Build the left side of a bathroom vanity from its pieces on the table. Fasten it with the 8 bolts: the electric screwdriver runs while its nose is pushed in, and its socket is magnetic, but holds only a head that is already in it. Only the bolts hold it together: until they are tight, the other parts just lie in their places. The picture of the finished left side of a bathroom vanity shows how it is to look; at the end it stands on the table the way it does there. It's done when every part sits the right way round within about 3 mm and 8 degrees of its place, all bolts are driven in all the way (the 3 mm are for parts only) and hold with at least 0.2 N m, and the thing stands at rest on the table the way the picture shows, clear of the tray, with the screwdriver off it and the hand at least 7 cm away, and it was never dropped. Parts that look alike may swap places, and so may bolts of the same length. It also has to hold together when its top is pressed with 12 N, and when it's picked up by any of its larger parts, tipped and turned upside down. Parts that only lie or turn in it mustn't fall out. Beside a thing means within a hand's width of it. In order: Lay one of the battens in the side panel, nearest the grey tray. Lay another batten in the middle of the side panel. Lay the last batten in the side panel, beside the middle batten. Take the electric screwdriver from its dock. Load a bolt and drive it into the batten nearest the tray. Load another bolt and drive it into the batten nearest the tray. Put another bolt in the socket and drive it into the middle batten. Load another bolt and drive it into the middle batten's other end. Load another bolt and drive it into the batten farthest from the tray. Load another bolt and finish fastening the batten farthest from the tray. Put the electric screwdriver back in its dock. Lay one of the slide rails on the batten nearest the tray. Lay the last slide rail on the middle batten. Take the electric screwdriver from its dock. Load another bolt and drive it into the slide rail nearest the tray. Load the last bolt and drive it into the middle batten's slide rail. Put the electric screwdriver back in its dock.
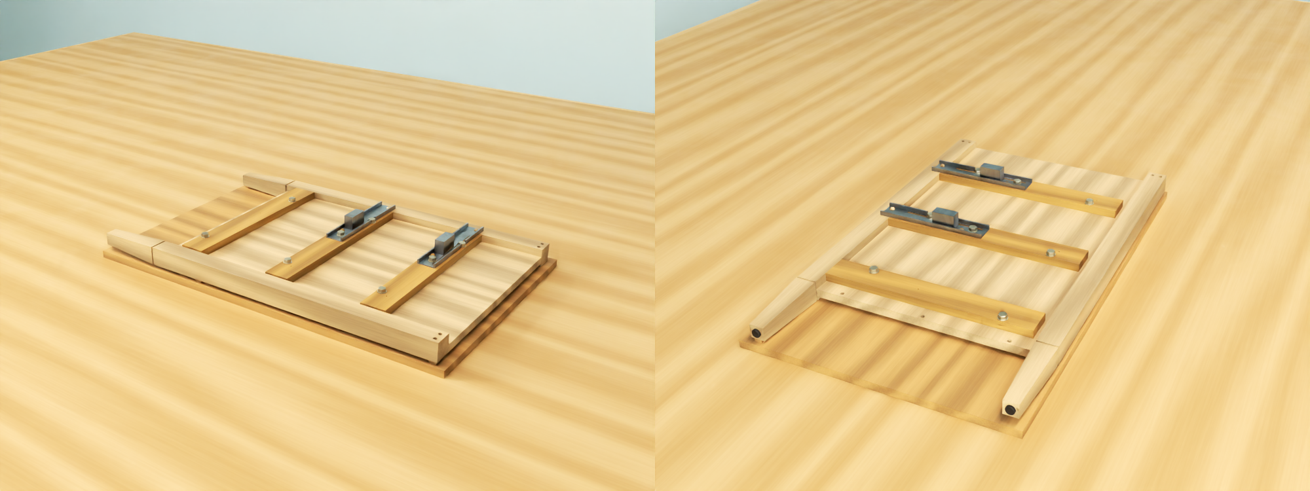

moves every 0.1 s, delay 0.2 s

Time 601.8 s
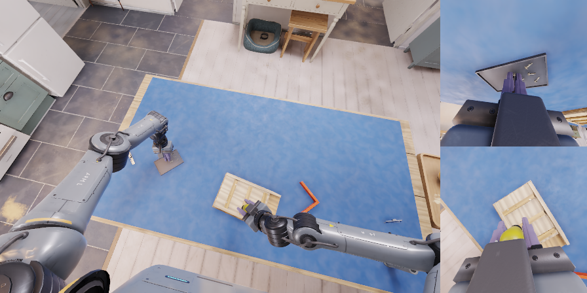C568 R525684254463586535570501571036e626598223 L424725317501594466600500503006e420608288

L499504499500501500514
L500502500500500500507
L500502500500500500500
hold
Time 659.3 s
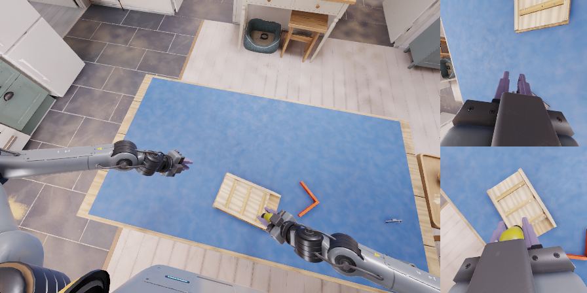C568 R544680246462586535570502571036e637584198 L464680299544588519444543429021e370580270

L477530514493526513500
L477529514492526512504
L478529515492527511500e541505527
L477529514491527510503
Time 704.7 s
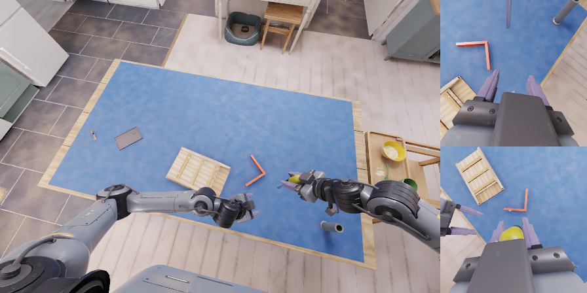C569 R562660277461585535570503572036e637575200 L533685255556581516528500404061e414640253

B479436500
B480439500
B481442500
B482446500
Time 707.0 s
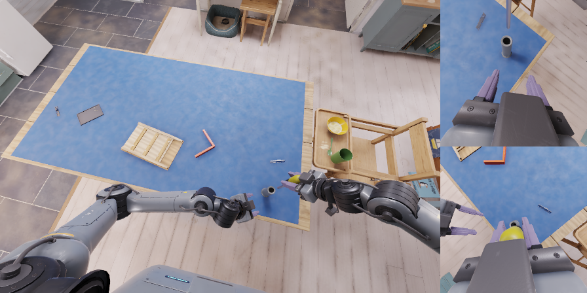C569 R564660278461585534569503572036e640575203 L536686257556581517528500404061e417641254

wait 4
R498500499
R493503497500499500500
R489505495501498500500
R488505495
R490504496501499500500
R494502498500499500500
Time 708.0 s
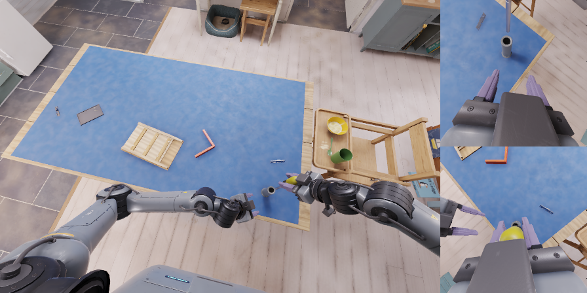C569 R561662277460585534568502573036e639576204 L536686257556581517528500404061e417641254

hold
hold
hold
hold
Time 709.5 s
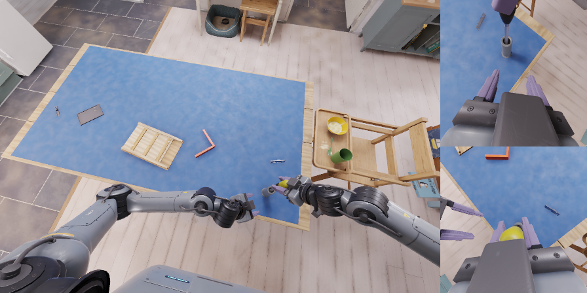C569 R558674276460585535567502574036e638581207 L536686257556581517528500404061e417641254

R501530500
R501525500e496509508
R501519500
R501514500
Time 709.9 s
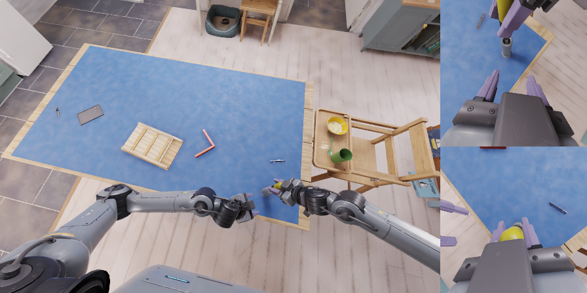C569 R558688276461585535567501574036e636588210 L536686257556581517528500404061e417641254

R500511499500500500500
R500507499
hold
R500500500
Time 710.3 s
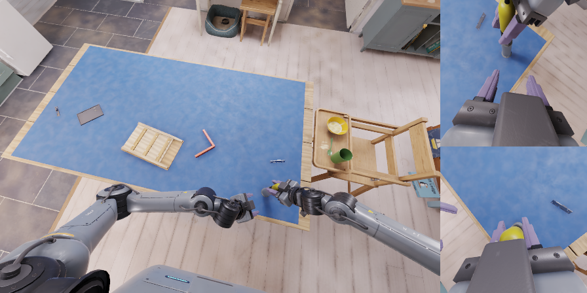C569 R558695276460585535567501574036e634591213 L536686257556581517528500404061e417641254

hold
hold
hold
hold
R500500500500500500528
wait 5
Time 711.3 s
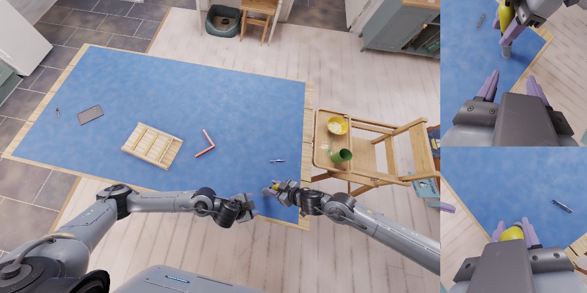C569 R558695276461585535567501574036e634592213 L536686257556581517528500404061e417641254

hold
hold
R501498499
R503494497
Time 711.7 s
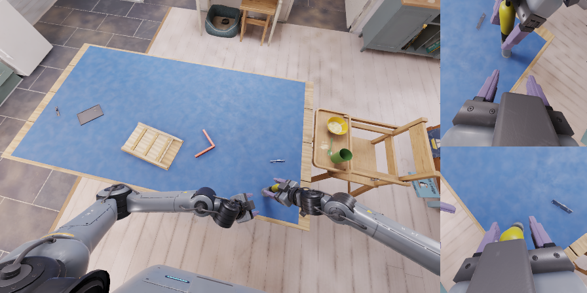C569 R558695276461585535567501574064e634592213 L536686257556581517528500404061e417641254

R507486495
R511479493
R513474490
R514470487
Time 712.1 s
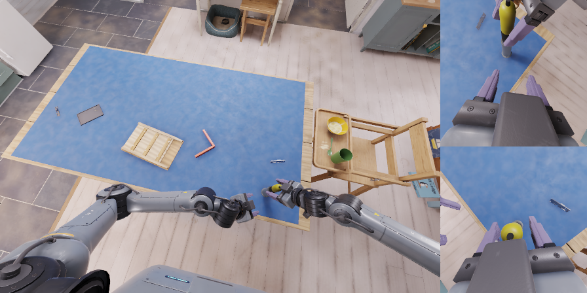C569 R560691275461585535567501574064e636589210 L536686257556581517528500404061e417641254

R513469486
R512472488
R510478491
R507485494
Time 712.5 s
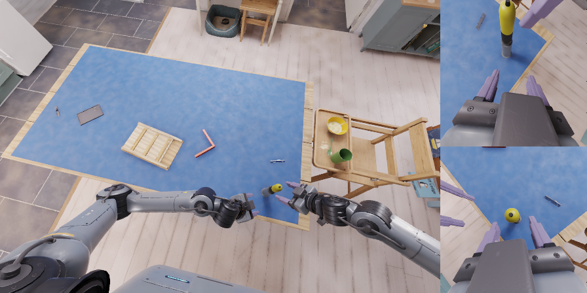C569 R566678269461585535567501574064e639580199 L536686257556581516528500404061e417641254

R504492496
R501496499
hold
hold
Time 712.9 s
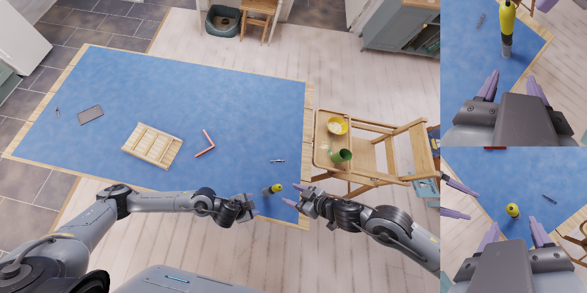C569 R569672267461585535567501574064e640576192 L536686257556581517528500404061e417641254

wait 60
R501499502
R502495507
R504490515
R506483525
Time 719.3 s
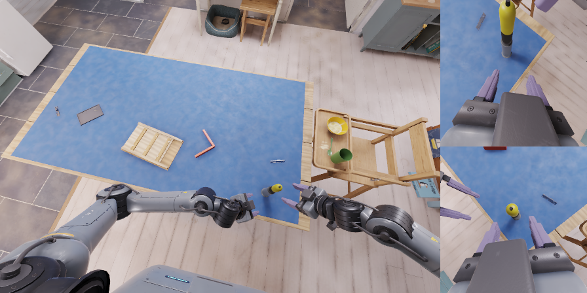C569 R569672267461585535567501574064e640576192 L536686257556581517528500404061e417641254

R507478532
R508476535
R507479532
R506485524e499496515
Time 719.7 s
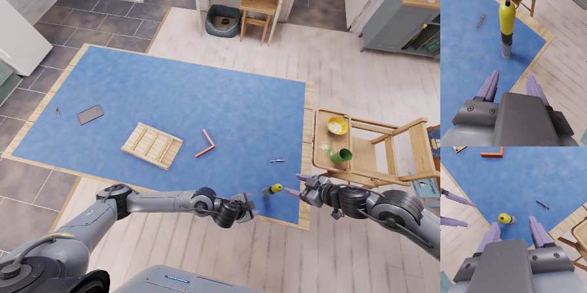C569 R571665277461585535567501574064e640575197 L536686257556581517528500404061e417641254

R504491514 Le500500500
R502496506
hold
hold
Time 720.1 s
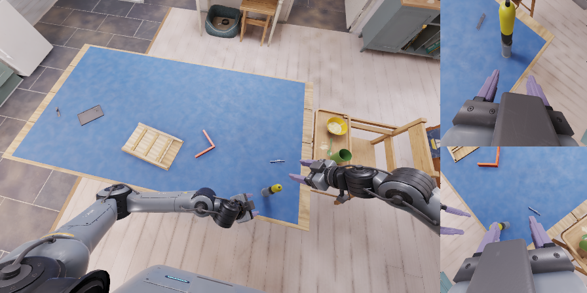C569 R577657293461585535568501573064e642574208 L539686263556581516527500404061e420640262

hold
hold
B502502500
B509508500
B520517500
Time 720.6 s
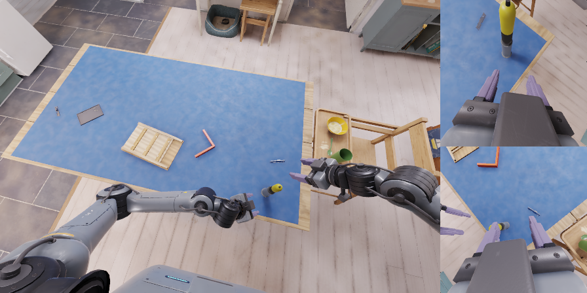C569 R574657288461585535567501574064e639575204 L536686257556581517528500404061e417641254

B531526501
B539532501
B543535500
B543535500
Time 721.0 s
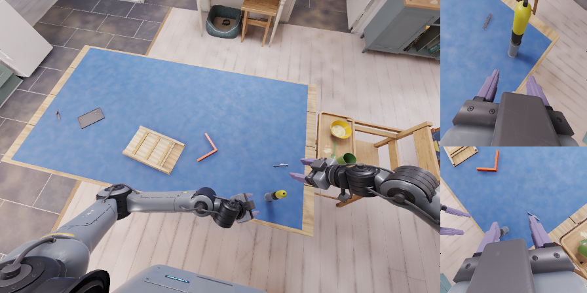C569 R571659290461585535568501573064e635576204 L532688258556581516528500404061e413642257

B538532500
B530525501
B519516501
hold
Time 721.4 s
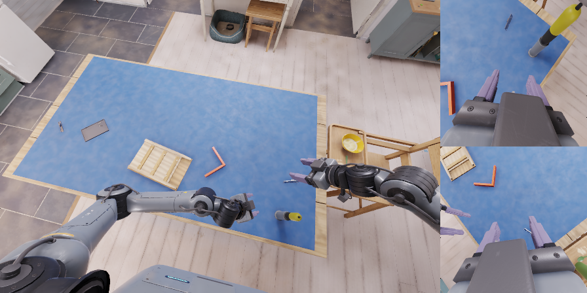C568 R573657290461585536568501573064e637575204 L535686259556581516527500404061e415640258

hold
hold
hold
hold
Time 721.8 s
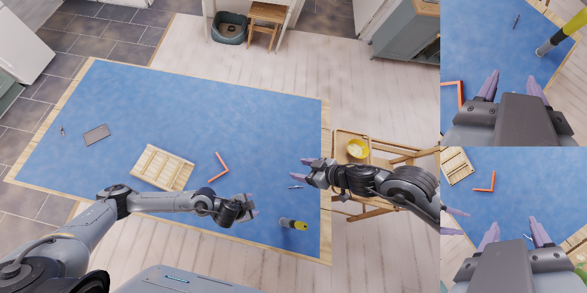C569 R574659290461585535568501574064e639577205 L536688259556581516528500404061e417643257

hold
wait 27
R501501500500500500505
R503508499498502499500
R507516498495505499507
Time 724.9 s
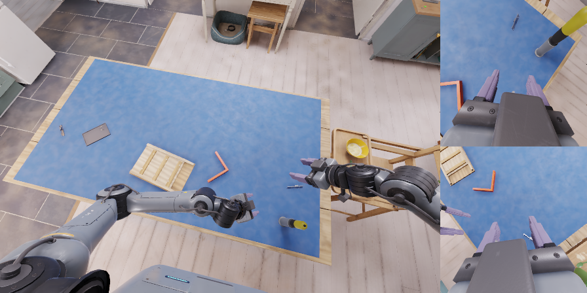C569 R574659291461585535568501574064e639577205 L536688259556581516528500404061e417643257

R513528497491510498500
R519539495488514497505
R521544494486515496500
R522545494486516495505
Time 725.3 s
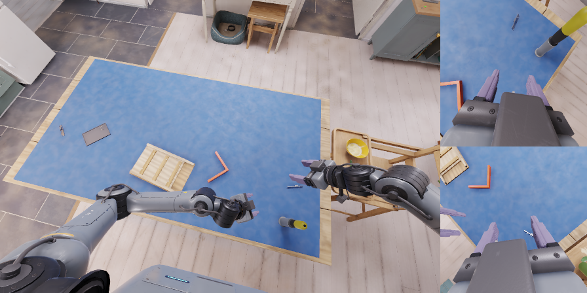C569 R578667290465588531574505567071e639579208 L536688259556581516528500404061e417643257

R522545494487517494500
R522545493488517493506e491514522
R522545494489517493500
R522545495489517492505
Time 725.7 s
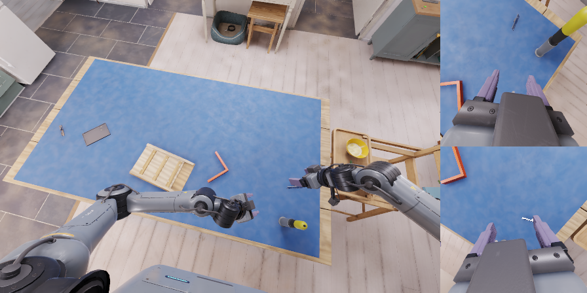C569 R587687287478596519588511545081e636586216 L536688259556581516528500404061e417643257

R522545494490517492500
R520541495491516492500
R515531495493512494500
R509519497496507496500
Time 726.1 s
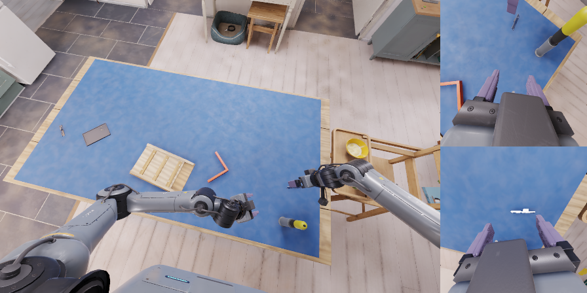C569 R597707285492599507598506519092e630595226 L536689259556581516528500404061e417643257

R505509498
R501503500500501499500
hold
hold
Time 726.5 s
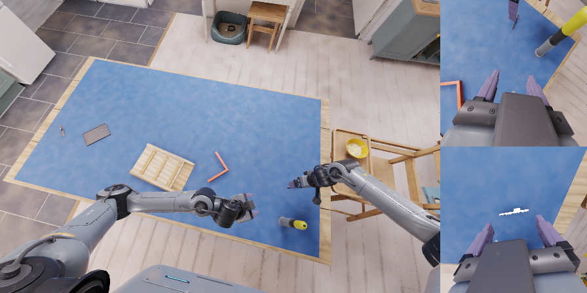C569 R602717283500600500600500507092e626600231 L536689259556581516528500404061e417643257

hold
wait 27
R500503500
R500508499
R500516499e495506506
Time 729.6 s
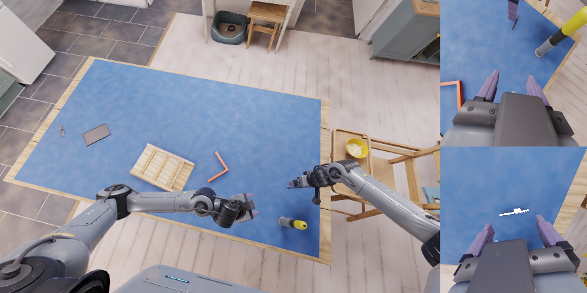C569 R602717283500600500600500506092e626600231 L536689259556581516528500404061e417643257

R501524500500501500500
R500526501
R500523500
R500519500
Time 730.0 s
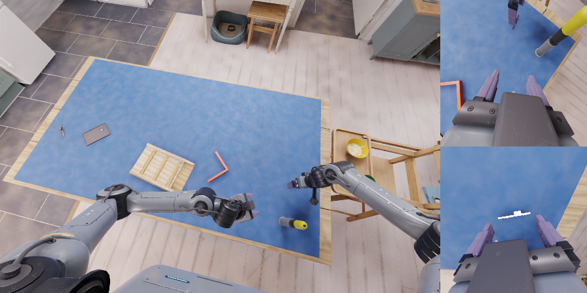C569 R602724283500600500600500506092e623603233 L536688259556581516528500404061e417643257

R501516500
R500513500
R501509500
R500505500
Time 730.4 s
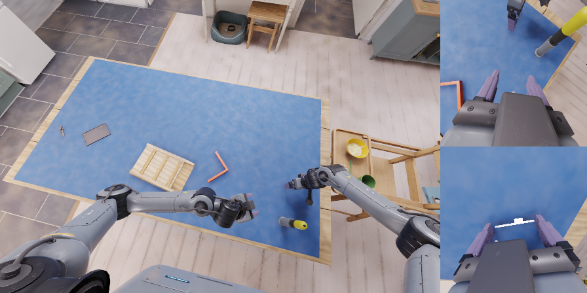C569 R602733283500600500600500505092e619608235 L536688259556581516528500404061e417643257

hold
hold
R501500500500500500460
R501500500500500500460
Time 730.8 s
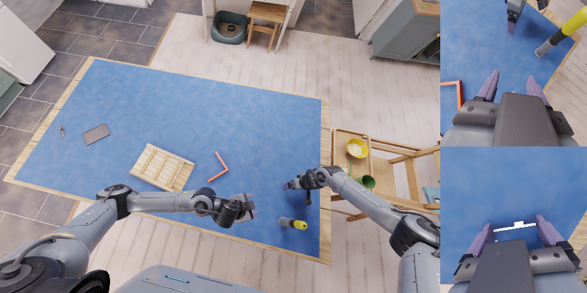C569 R602735283500600500600500505092e618610235 L536688259556581516528500404061e417643257

R500500500500500500460
hold
hold
R500500500500500500460
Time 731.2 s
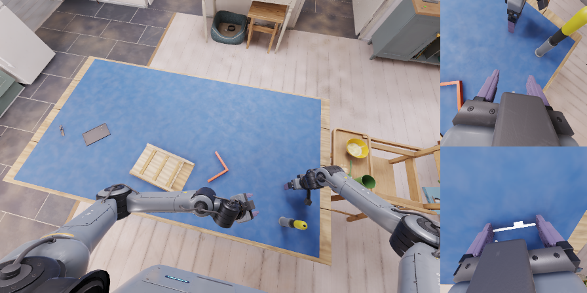C569 R602735283500600500600500505089e618610235 L536688259556581516528500404061e417643257

R500500500500500500490
R500500500500500500490
R500500500500500500490
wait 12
L500500500500500500497
R500496500 L497500502501503499507
R500491500 L493500506503507498490
R499484501 L486500514507513497500
R497477500499498501500 L480500520511519495500
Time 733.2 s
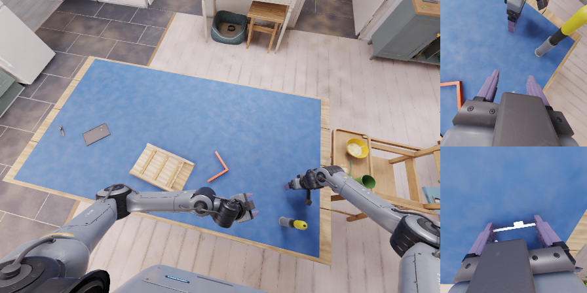C569 R602735283500600500600500505085e618610235 L535688259557581516526500403061e416642258

R487475501498494505500 L474500525514523493486
R473477502496489509500e502488508 L472499525516525492486
R461481502495483513500 L471498526517525492500
R453482502495479517500 L471499526517524491493
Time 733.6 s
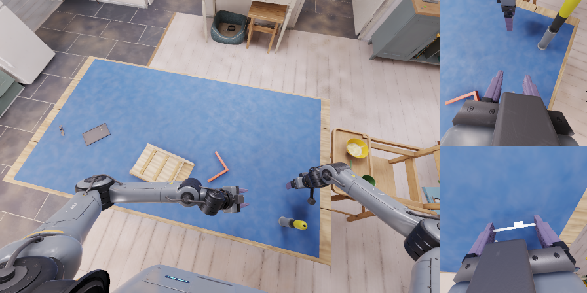C569 R600726283497600499599503510085e622605233 L527688267566574512500515401044e403634264

R449484502496478519500 L472499525518522490500
R447484503498478520500 L472499524519522490493
R447484502499479521500e486501519 L472499525520521490500
R448484501500479522500 L472499525520519489500
